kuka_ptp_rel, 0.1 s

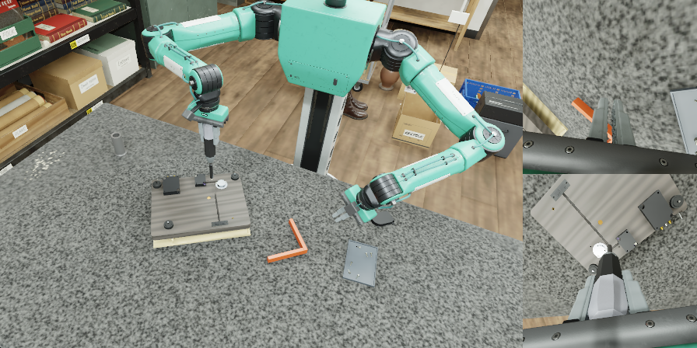R joints 84 43 -79 103 87 -98 55, 582 -201 1026, 0 0 -100, 9 -100 0, 32. L joints 50 57 -67 102 92 -65 9, 540 241 839, -1 -49 -87, 44 78 -44, 6. Torso joints 655. Base. Camera 1359 272 1751, -67 -25 -69, -40 91 6

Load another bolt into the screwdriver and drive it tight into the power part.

R: PTP_REL {A1 -0.32, A2 0.29, A3 -0.07, A4 -0.44, A5 -0.32, A6 0.29, A7 -0.76}
R: GRIP(22.1)
L: PTP_REL {A1 1.04, A2 -0.31, A3 -0.76, A4 -0.55, A5 -1.96, A6 -2.23, A7 -6.56}
L: GRIP(8.2)
